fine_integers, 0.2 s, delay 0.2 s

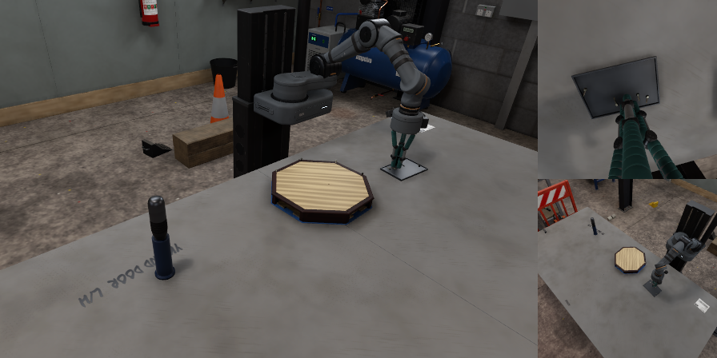R 534 96 15, 0 0 -100, 41 -91 0, 8. Base. Camera 1182 -1118 715, -63 58 -52, 66 75 4
53379,9590,1467,-30690,-6604,9,797,0,0,0

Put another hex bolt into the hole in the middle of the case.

53116,9636,1469,-30674,-6619,54,892,0,2,0
